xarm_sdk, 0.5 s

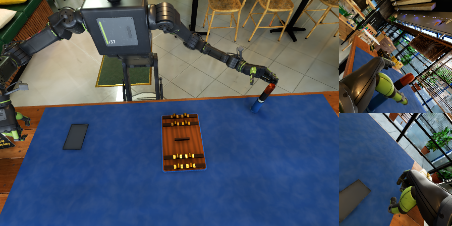R 522 -380 192, -1 0 -100, 99 17 0, 25, tips 16 19 106, 17 74 107, 6 43 74, -10 40 66, -21 39 60. L 288 707 180, 100 -2 5, -1 -99 -15, 96, tips 15 12 123, 21 -104 125, 4 -106 125, -13 -107 121, -28 -104 102. Base. Camera 860 225 824, -53 0 -85, 4 100 -2
right.set_servo_cartesian([521.8, -379.6, 192.3, -179.8, -0.3, 99.5])
right.set_gripper_position(217)
right.move_thumb(16.2, 19.3, 106.1)
right.move_index(16.6, 74.4, 107.2)
right.move_middle(6.3, 43.3, 74.4)
right.move_ring(-10.1, 40.1, 66.3)
right.move_little(-21.3, 39.1, 59.8)
left.set_servo_cartesian([287.5, 707.2, 179.6, -72.3, -81.2, -108.6])
left.set_gripper_position(850)
left.move_thumb(15.2, 12.3, 123.0)
left.move_index(20.9, -104.3, 124.7)
left.move_middle(4.2, -106.0, 125.0)
left.move_ring(-12.5, -107.1, 121.4)
left.move_little(-28.1, -104.2, 102.3)
base.move(0.0, 0.0, 0.0)

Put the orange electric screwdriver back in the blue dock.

right.set_servo_cartesian([521.9, -379.5, 192.3, -179.7, -0.2, 99.5])
right.set_gripper_position(214)
right.move_thumb(16.1, 19.4, 106.5)
right.move_index(16.6, 74.4, 107.1)
right.move_middle(6.3, 43.3, 74.5)
right.move_ring(-10.1, 40.0, 66.4)
right.move_little(-21.2, 38.6, 59.2)
left.set_servo_cartesian([280.3, 706.9, 179.9, -71.7, -81.2, -109.3])
left.move_thumb(15.0, 11.5, 122.9)
left.move_index(21.0, -105.1, 124.9)
left.move_middle(4.3, -106.2, 125.0)
left.move_ring(-12.5, -107.2, 121.3)
left.move_little(-28.1, -104.4, 102.4)
base.move(0.0, 0.1, 0.0)
